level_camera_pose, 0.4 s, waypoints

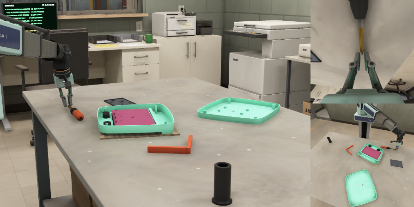R -383 443 1890, 4 97 24, -91 14 -39, 11. Base. Camera 473, 0 23 97, 100 1 0
R404611722504597524409514461011 B500500500

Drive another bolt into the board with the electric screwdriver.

R407605717504598520409511461021
